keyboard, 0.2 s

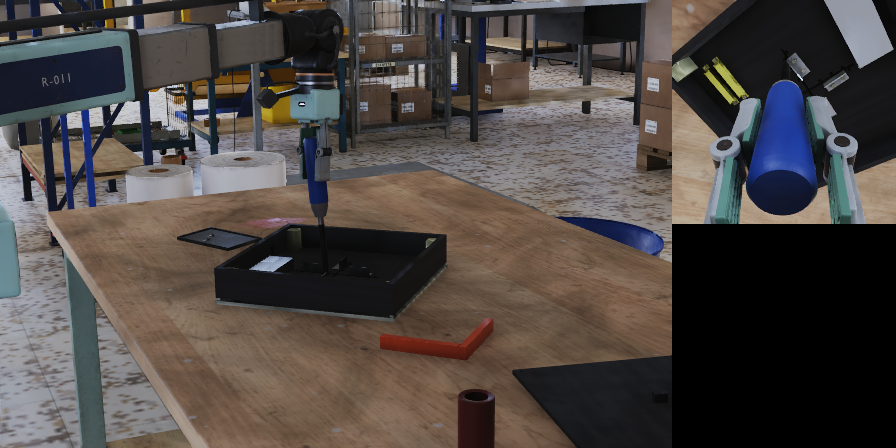R -44 370 1809, -3 99 -12, -60 7 79, 31. Base. Camera 583, -1 25 97, 100 2 0

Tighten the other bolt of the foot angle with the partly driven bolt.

> a3 f4 w1 k1 l2 x10
